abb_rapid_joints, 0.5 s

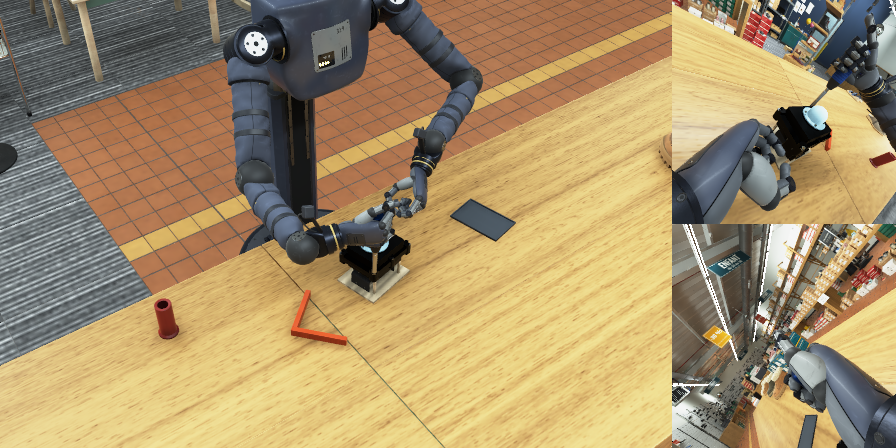R joints 39 24 -1 59 118 -79 10, 623 -212 288, -29 94 16, 96 28 7, 0, tips 68 94 79, 22 36 74, 6 29 64, -11 27 64, -28 40 74. L joints 40 29 -69 101 46 -26 86, 483 -93 105, -21 -89 -41, -97 14 18, 3, tips 18 -34 106, 18 -61 108, 6 -43 74, -10 -40 66, -22 -39 59. Torso joints 682. Base. Camera 1607 -1094 1415, -60 44 -67, 60 80 -1
T_ROB_R: MoveAbsJ [39.3,23.7,-1.4,58.8,117.8,-78.9,10.2], vmax, fine, tool0;
T_ROB_R: g_MoveTo 0.0;
T_ROB_R: Set_thumb [68.4,93.5,79.1];
T_ROB_R: Set_index [21.6,36.4,74.4];
T_ROB_R: Set_middle [5.5,28.9,64.5];
T_ROB_R: Set_ring [-10.8,27.4,63.5];
T_ROB_R: Set_little [-27.7,39.6,74.0];
T_ROB_L: MoveAbsJ [40.4,29.5,-69.0,101.0,45.6,-26.4,85.9], vmax, fine, tool0;
T_ROB_L: g_MoveTo 3.3;
T_ROB_L: Set_thumb [17.8,-33.9,106.0];
T_ROB_L: Set_index [17.9,-60.9,107.9];
T_ROB_L: Set_middle [5.8,-43.4,74.1];
T_ROB_L: Set_ring [-9.7,-40.2,65.8];
T_ROB_L: Set_little [-21.6,-38.6,59.4];
Set_torso [681.7];
Set_base [0.0,0.0,0.0];

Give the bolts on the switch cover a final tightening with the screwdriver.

T_ROB_R: MoveAbsJ [39.1,23.1,-1.6,56.9,117.5,-79.4,8.6], vmax, fine, tool0;
T_ROB_R: Set_thumb [63.8,96.0,79.7];
T_ROB_R: Set_index [21.7,36.5,69.5];
T_ROB_R: Set_middle [5.5,31.4,59.3];
T_ROB_R: Set_ring [-11.4,29.0,59.2];
T_ROB_R: Set_little [-27.6,39.3,70.8];
T_ROB_L: MoveAbsJ [40.6,29.3,-69.2,100.7,46.0,-26.4,85.7], vmax, fine, tool0;
T_ROB_L: g_MoveTo 2.9;
T_ROB_L: Set_thumb [17.9,-34.4,105.9];
T_ROB_L: Set_index [18.0,-60.1,107.7];
T_ROB_L: Set_middle [5.7,-43.6,74.4];
T_ROB_L: Set_ring [-9.8,-40.2,65.4];
T_ROB_L: Set_little [-21.4,-39.3,59.0];
